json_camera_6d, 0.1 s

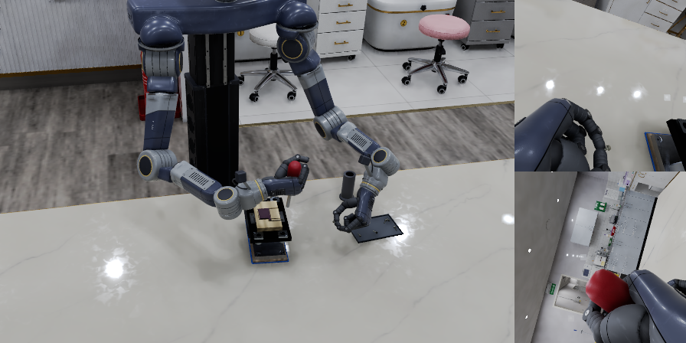R 124 -38 1568, 50 -76 41, 86 40 -32, 0, tips 35 62 103, 20 36 71, 5 36 68, -9 32 63, -22 31 60. L 220 152 1681, -83 49 27, -25 -76 60, 0, tips 18 -40 106, 20 -52 108, 6 -45 63, -10 -43 56, -22 -42 51. Base. Camera 1149, 2 -82 -57
{"right": {"position": [0.124, -0.038, 1.568], "rotation": [-0.083, -0.514, -0.853, 0.860, 0.396, -0.323], "gripper": 0.000, "thumb": [0.035, 0.062, 0.103], "index": [0.020, 0.036, 0.071], "middle": [0.005, 0.036, 0.068], "ring": [-0.009, 0.032, 0.063], "little": [-0.022, 0.031, 0.060]}, "left": {"position": [0.220, 0.152, 1.681], "rotation": [-0.496, -0.430, -0.754, -0.251, -0.761, 0.598], "gripper": 0.000, "thumb": [0.018, -0.040, 0.106], "index": [0.020, -0.052, 0.108], "middle": [0.006, -0.045, 0.063], "ring": [-0.010, -0.043, 0.056], "little": [-0.022, -0.042, 0.051]}, "base": [0.000, 0.000, 0.000]}

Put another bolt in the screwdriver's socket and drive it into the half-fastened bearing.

{"right": {"position": [0.144, -0.015, 1.528], "rotation": [-0.103, -0.418, -0.903, 0.814, 0.486, -0.318], "gripper": 0.000, "thumb": [0.034, 0.065, 0.102], "index": [0.022, 0.045, 0.055], "middle": [0.005, 0.045, 0.056], "ring": [-0.010, 0.043, 0.054], "little": [-0.023, 0.042, 0.048]}, "left": {"position": [0.196, 0.149, 1.671], "rotation": [-0.247, -0.353, -0.902, -0.363, -0.830, 0.424], "gripper": 0.000, "thumb": [0.018, -0.044, 0.104], "index": [0.021, -0.047, 0.105], "middle": [0.006, -0.045, 0.064], "ring": [-0.010, -0.042, 0.056], "little": [-0.021, -0.041, 0.052]}, "base": [0.000, 0.000, 0.000]}
